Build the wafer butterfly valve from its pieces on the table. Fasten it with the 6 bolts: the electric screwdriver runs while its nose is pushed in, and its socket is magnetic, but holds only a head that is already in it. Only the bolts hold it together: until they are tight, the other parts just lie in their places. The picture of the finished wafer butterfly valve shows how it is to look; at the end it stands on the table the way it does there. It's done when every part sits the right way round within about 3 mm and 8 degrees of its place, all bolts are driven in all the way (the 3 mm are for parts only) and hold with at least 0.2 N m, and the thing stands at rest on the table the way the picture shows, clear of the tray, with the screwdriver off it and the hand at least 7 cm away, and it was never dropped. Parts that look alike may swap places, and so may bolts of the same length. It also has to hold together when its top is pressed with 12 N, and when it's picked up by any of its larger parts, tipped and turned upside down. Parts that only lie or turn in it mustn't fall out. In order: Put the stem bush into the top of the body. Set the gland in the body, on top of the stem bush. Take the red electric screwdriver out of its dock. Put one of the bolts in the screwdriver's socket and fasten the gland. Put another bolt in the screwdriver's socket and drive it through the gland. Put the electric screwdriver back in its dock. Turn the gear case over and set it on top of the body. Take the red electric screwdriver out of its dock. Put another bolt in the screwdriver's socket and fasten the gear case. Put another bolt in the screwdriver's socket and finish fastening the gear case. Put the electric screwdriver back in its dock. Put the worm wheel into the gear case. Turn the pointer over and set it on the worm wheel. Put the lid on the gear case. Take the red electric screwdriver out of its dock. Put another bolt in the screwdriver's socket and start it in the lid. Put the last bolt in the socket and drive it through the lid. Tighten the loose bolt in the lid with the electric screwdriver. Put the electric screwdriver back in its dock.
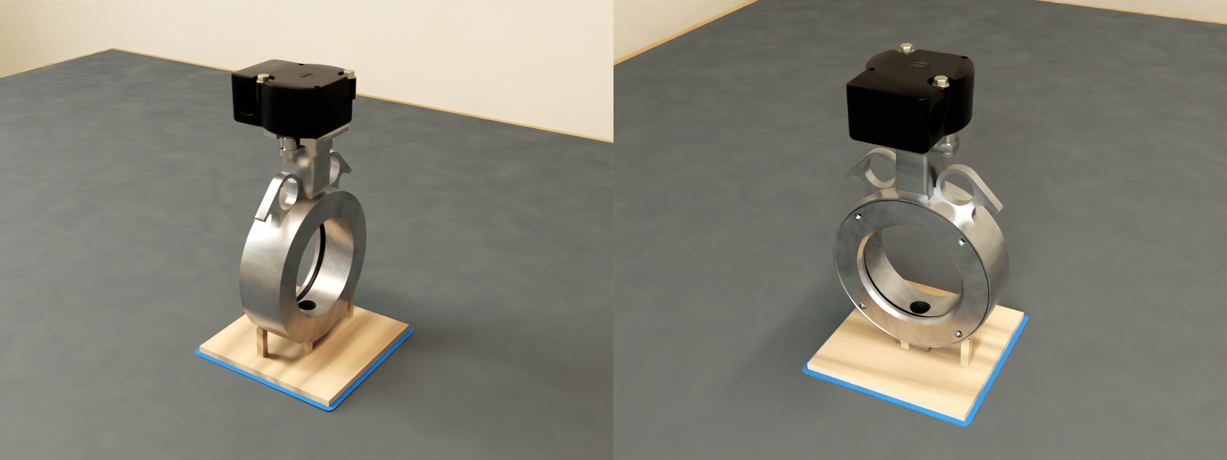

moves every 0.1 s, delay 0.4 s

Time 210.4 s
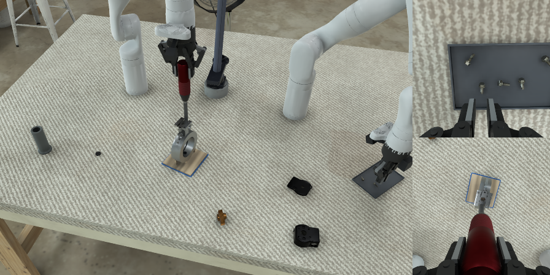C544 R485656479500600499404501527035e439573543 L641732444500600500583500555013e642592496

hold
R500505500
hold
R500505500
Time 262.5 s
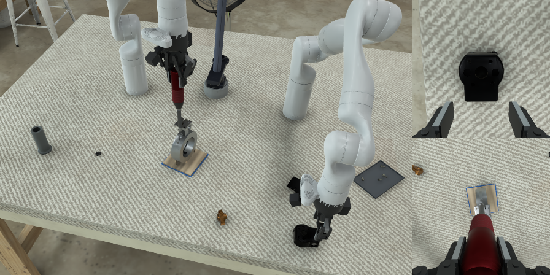C544 R480657472500600498422501562034e437575537 L580728396500600501516499599062e599604459

R489481502500498500500
R476488503500496500500
R464495504500494500500
R454501505500492500500
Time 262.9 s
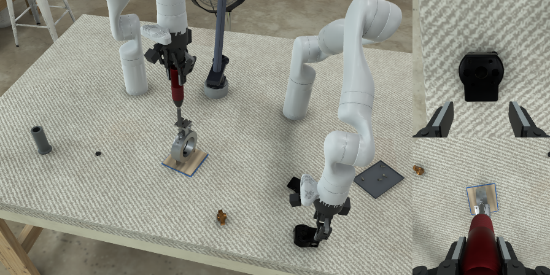C544 R480652472500600498422501562034e437575538 L580728396500600501516499599062e599604459

R450504506501491500500
R450504506500491500500
R453504505500492500500
R453503506500492500500
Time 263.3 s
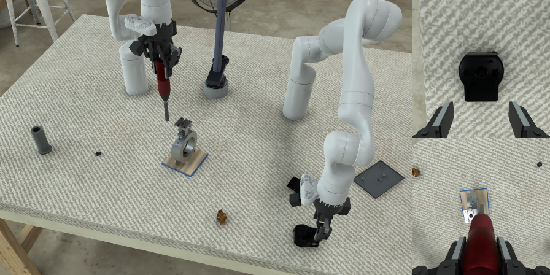C544 R466650474500600498416501555034e431572544 L580728396500600501516499599062e599604459

R449504506500491501500
R448505506500491501500
R449504506500491500500
R450504506500491500500
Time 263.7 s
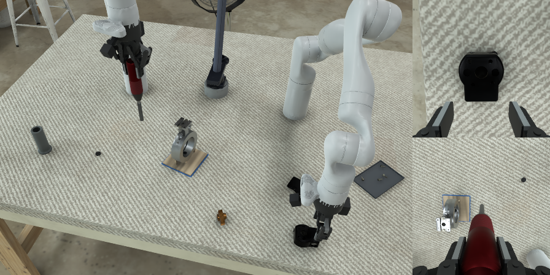C544 R448652475501600498411502545034e427571550 L580728396500600501516499599062e599604459

R449504506500491500500
R450505506500491500500
R449504506500491501500
R451505506500491501500
